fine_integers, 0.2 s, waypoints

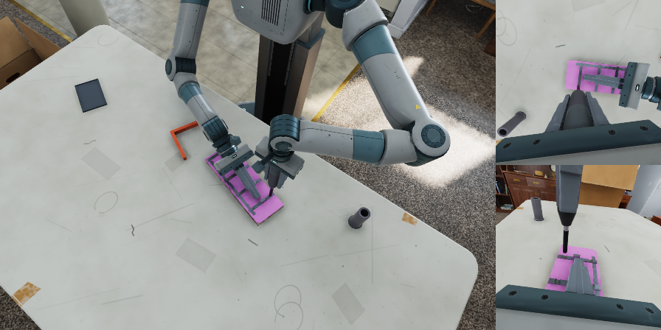R 510 288 32, 23 85 -48, 97 -26 1, 0. L 481 329 155, -1 0 -100, 0 -100 0, 37. Base. Camera 890 502 1056, -39 -26 -88, -60 80 3
51028,28815,3164,-18022,-13872,-10784,0,48131,32858,15514,-31409,53,86,3700,0,0,0

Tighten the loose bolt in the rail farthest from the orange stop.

51131,28630,2369,-18174,-13972,-10619,0,48131,32858,15114,-31383,120,101,45,0,-13,-5
